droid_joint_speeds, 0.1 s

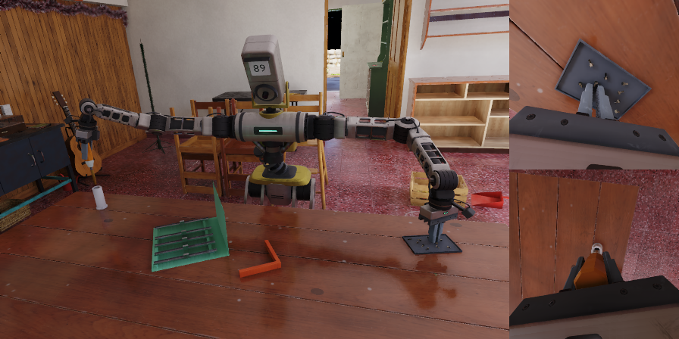R joints 108 86 -74 50 -120 103 -154, 286 -757 1012, 8 -25 -96, -94 -34 1, 33. L joints 94 91 -112 79 -86 73 22, 330 597 779, 0 0 -100, 57 -82 0, 8. Torso joints 324. Base. Camera 1347 304 1417, -89 -27 -37, -26 96 -6

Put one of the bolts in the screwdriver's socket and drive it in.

[0.00, 0.00, 0.00, 0.00, 0.00, 0.00, 0.00, 0.79, -0.05, -0.01, -0.03, -0.02, 0.02, -0.07, -0.01, 0.92, 0.000, 0.000, 0.000, 0.00]
